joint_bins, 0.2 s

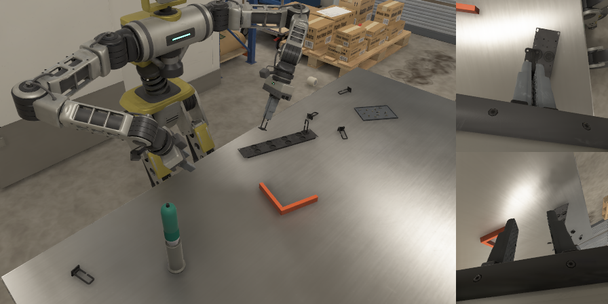R joints 84 74 -94 109 -62 62 139, 395 -228 905, 0 60 -80, -91 33 24, 40. L joints 86 54 -93 114 -80 63 -57, 401 118 907, 0 -45 -89, -92 36 -18, 4. Torso joints 378. Base. Camera 1062 -726 1590, -56 55 -62, 70 71 0

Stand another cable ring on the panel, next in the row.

128 137 127 116 121 142 134 104 132 131 122 125 121 140 186 1 128 128 128 128
